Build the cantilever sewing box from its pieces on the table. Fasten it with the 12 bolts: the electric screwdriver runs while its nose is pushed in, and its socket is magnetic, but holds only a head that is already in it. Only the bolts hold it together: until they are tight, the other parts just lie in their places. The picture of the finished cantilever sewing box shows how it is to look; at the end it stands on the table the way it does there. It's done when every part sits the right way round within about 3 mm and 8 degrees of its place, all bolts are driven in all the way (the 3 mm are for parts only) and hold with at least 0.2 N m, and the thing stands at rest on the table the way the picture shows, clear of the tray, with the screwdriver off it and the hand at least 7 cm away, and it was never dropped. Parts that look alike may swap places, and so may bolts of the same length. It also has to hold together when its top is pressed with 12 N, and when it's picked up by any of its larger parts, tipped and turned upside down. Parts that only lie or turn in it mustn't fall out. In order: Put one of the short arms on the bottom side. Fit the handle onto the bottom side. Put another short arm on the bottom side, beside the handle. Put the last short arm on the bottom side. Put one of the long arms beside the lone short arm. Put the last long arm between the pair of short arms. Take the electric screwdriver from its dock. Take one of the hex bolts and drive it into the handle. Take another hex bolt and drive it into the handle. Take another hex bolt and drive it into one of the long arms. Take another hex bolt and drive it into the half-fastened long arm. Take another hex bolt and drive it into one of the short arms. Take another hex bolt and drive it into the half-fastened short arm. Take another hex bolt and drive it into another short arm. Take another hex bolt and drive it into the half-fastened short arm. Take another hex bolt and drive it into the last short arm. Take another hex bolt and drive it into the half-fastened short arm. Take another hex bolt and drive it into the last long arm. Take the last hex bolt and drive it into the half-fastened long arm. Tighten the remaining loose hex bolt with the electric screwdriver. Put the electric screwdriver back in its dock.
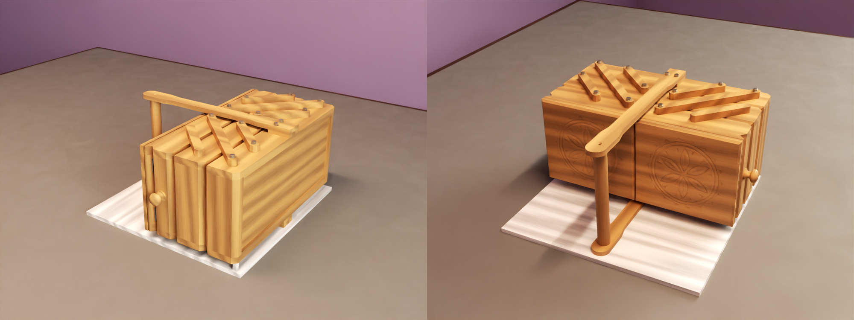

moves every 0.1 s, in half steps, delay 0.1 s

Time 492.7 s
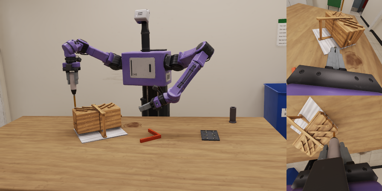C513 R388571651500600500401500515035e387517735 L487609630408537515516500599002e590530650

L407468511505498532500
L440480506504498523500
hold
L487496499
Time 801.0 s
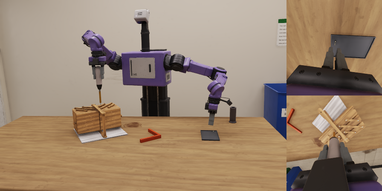C513 R430564643500600500401500514035e406503724 L594635620489599504469501405011e626572698

R503502504 L506542497498494499500
R503506504 L508550498
R504510502 L505542498500494500500
R502514501 L503530499e496510500
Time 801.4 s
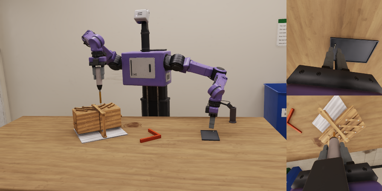C513 R430565644500600500401500514035e406503724 L595641620490599504472501404011e626572697

R501514503 L500522500
R499514502 L499516502499504502500
R499514502 L500508500499512502500
R500510500 L498504499500524500500
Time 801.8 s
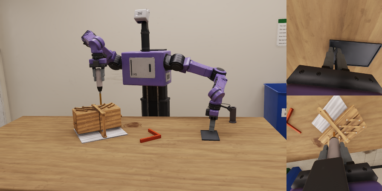C513 R430567644500600500401500514035e405503724 L595644620489599504472500404011e625573697

L497500496500534500500
L497498494498542499500
L497498494500546500500
L496500495500548500500e497498485
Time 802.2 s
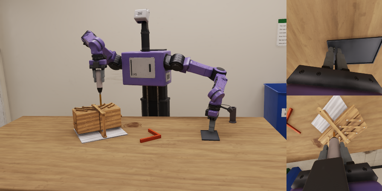C513 R430569644500600500401500514035e405503724 L594644619490599506451500413011e625572694

L497500496500548500500
L496500498500542500500
L499500497500534500500
L498496499500522500500
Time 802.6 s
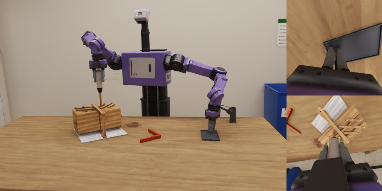C513 R430569644500600500401500514035e405504724 L594644618492599508432501427011e624571692

L498490499499512502500
L499480502503504506500
L501472503511502513500
L503464504520500518500
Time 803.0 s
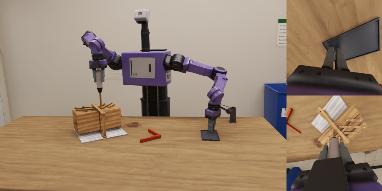C513 R430569644500600500401500514035e405504724 L593642618490599510428500431011e624571691

L503462504524500522500
L501464503522500521500
L499470502519500520500
L499480502
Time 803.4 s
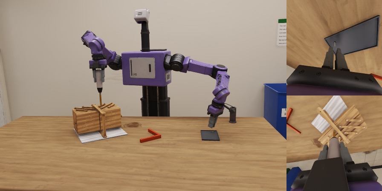C513 R430569644500600500401500514035e405504724 L594637619480596521428500431011e624567688

L499488502508500507500
hold
L502498501
hold
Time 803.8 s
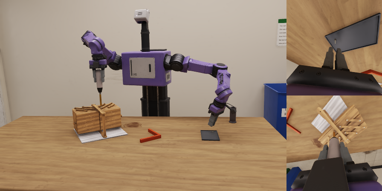C513 R430569644500600500401500514035e405504724 L593635619476594525428500431011e624564685

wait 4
R501498503
R501502503
R499504502
R499508502
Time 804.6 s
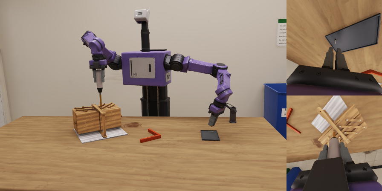C513 R430569644500600500401500514035e405504724 L594635619476594525428500431011e624564685

R500508500
hold
hold
hold
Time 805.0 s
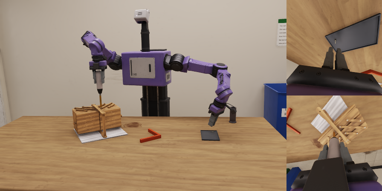C513 R430570644500600500401500514035e405504723 L594635619476594525428500431011e624564685

hold
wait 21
L500500500500498500503
L497510501500490500500e499514506
L495522502500482500494
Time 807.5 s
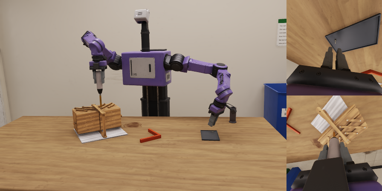C513 R430570644500600500401500514035e405504723 L594635619476594525428500430014e624564685

L492534502500474500500
L494538503500472500500
L496534503500478500500
L499528502
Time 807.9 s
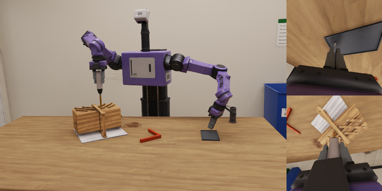C513 R430570644500600500401500514035e405504723 L593641619472594522439501420007e624567687

L499524502
L500520500
L502514501
L502508501
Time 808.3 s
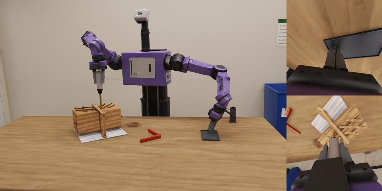C513 R430570644500600500401500514035e405504723 L592644619472594521441501419007e624568687

hold
L500502500498500499503
L500502500500500500503
L500502500500500500503
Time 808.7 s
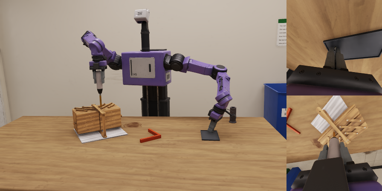C513 R430570644500600500401500514035e405504723 L593645619472594521441500419009e624568687

R500498500
L500502500500500500497
hold
L501502498
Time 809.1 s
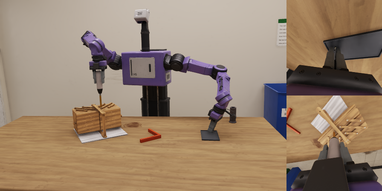C513 R430570644500600500401500514035e405504723 L593645619472594521441500419004e624568687

L504502497497500496500
L505504496491500491500
L505506496486500483500
L504506497482500474500
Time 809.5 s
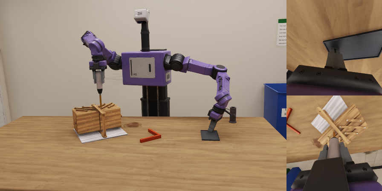C513 R430570644500600500401500514035e405504723 L593645619475595519441500419003e624568687

L503508499478500470500e507516529
L501508498477500467500
L501506498479500472500
L501504498484500480500
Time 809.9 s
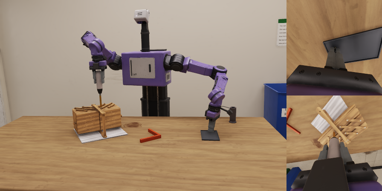C513 R430570644500600500401500514035e405504723 L593645619491599507441500419003e625570691

hold
L500502500496500495500
hold
hold
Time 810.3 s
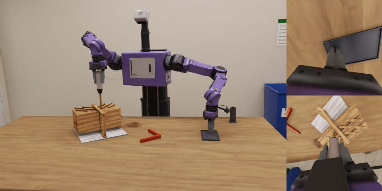C513 R430570644500600500401500514035e405504723 L593646618498600501441500419004e625570693

hold
L500500500500500500495
hold
hold
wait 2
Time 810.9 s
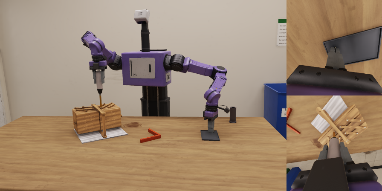C513 R430570644500600500401500514035e405504723 L593646618498600501441500419002e625570693

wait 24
R500500500
R500502500
R499506502
R499510502
R499512502
hold
hold
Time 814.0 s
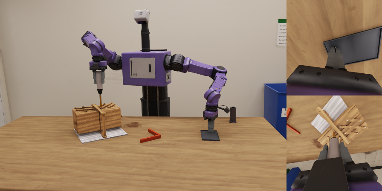C513 R430571644500600499401500514035e405504724 L593646618498600501441500419002e625570693

hold
hold
hold
hold
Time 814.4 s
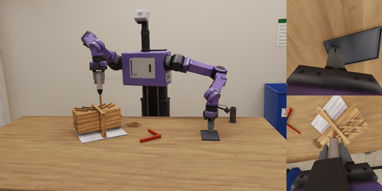C513 R430571644500600499401500514035e405504724 L593646618498600501441500419002e625570693

hold
hold
hold
hold
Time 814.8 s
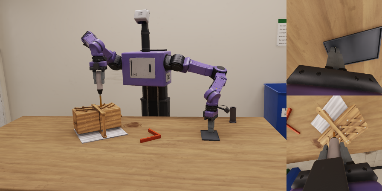C513 R430571644500600499401500514035e405504723 L593646618498600501441500419002e625570693

hold
hold
hold
hold
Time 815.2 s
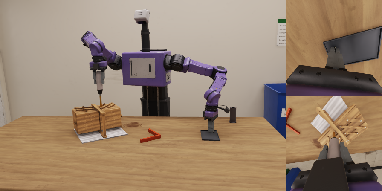C513 R430571644500600499401500514035e405504723 L593646618498600501441500419002e625570693

hold
hold
hold
hold
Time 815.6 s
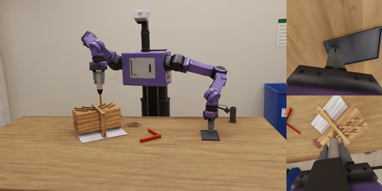C513 R430571644500600499401500514035e405504723 L593646618498600501441500419002e625570693

hold
hold
hold
hold
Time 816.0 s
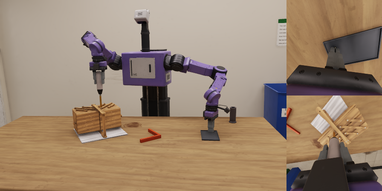C513 R430571644500600499401500514035e405504723 L593646618498600501441500419002e625570693

hold
L499494502
L499482502
R499506502 L488468500503490504500
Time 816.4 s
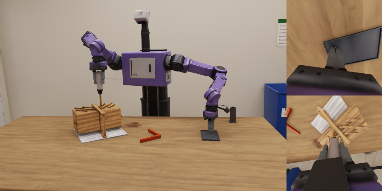C513 R430571644500600499401500514035e405504723 L593645618498600501441500419002e625570694

L474456497503478506500
R497506501 L453456495507464513500
R498506499 L435462494508450518500e497486480
L422470492511440522500
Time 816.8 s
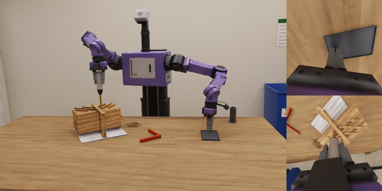C513 R430571644500600499401500514035e404504724 L589639618494600503452499412002e625568692

L418476492513434523500
L415478492514434524500
L414478494517434523500
L414478494521434525500
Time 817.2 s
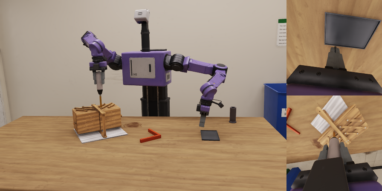C513 R430572644500600500401500514035e405504723 L577635617482598504481501402002e625565688

L414478494523434524500
L416478495526434523500
L416478495527436522500
L415478497529436523500
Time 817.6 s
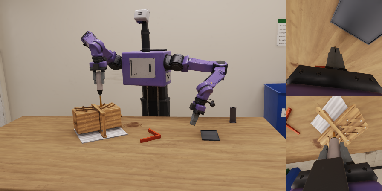C513 R430572644500600500401500514035e405504723 L564632616468594507517513402002e623559682

L415478497531438522500
L415478501534438521500
L415478506536440522500
L415478510539440521500
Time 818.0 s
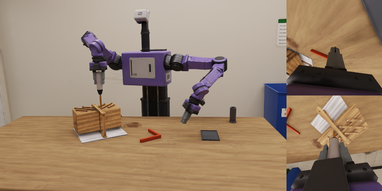C513 R430572644500600500401500514035e405504723 L549628616453588509549534420002e620550675

L416478511541442520500
L418478512543444521500
L417478514544446520500
L418476517546446521500
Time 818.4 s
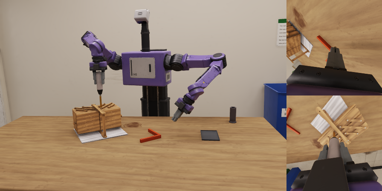C513 R430572644500600500401500514035e405504723 L535625618440580510566556449002e617545670

L418476521547448519500
L419476524549450518500
L419476527551452519500
L421476527554454518500
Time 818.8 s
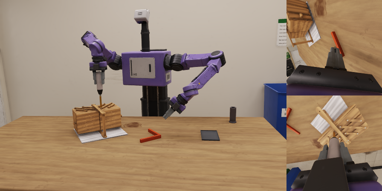C513 R430572644500600500401500514035e405504723 L524621621431571511569570481002e614543667

L423474528556456519500
L422472526558458518500
L421472523558460518500
L420474520559462517500
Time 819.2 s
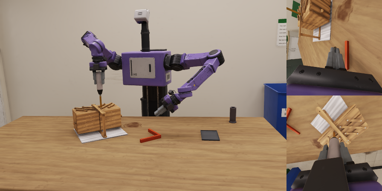C513 R430572644500600500401500514035e405504723 L510617626420559513560576525002e609541662

L420474518561464518500
L420474518561466518500
L419474515564468517500
L419474515564470517500
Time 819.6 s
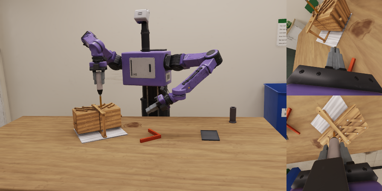C513 R430572644500600500401500514035e405504723 L497612629413547515545566560002e604542657

L420472513567472516500
L421472511567474516500
L422472510568476517500
L422474510568478517500
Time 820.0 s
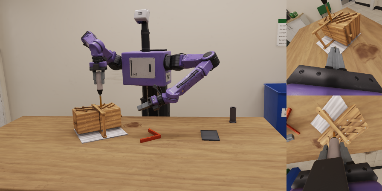C513 R430572644500600500401500514035e405504723 L484608631407533516529541586002e598545652

L423474508568482517500
L431476505559484514500
L445480504546488512500
L464488503532492508500
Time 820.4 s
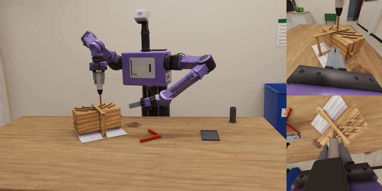C513 R430572644500600500401500514035e405504723 L473604632404521516519513597002e592548648

L481494501
hold
hold
hold
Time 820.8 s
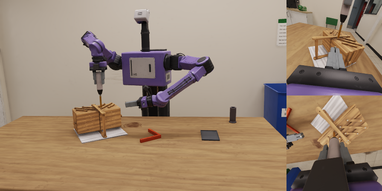C513 R430572644500600500401500514035e405504723 L469603632402515515515500599002e590550647

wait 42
R497496501
R497488501
R499476502
R502460501
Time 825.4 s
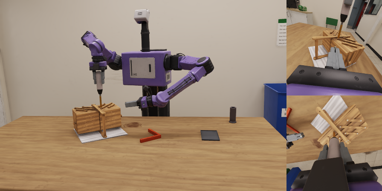C513 R430571644500600500401500514035e405504723 L469603632402515515515500599002e590550647

R510430499e516484504
R521414495
R544416486
R567432477
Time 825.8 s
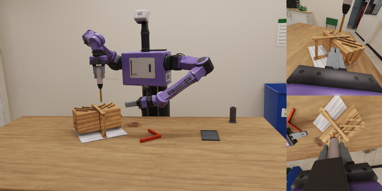C513 R432561643500600500401500514035e407502724 L468603632402515515515500599002e590550647

R594458470
R611478463e573498451
R621492462
R622498460
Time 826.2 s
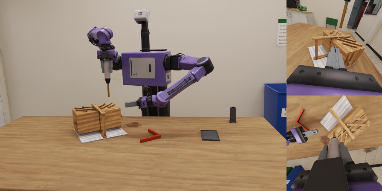C513 R446554638500600500401500514035e417499719 L469603632402515515515500599002e590550647

R616502463
R604506468
R576508478
R547510485
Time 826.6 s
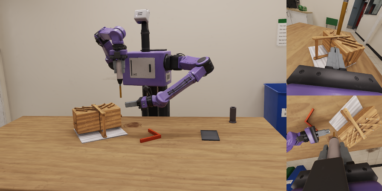C513 R464555632500600500401500514035e430501711 L469603632402515515515500599002e590550647

hold
hold
hold
R502498501
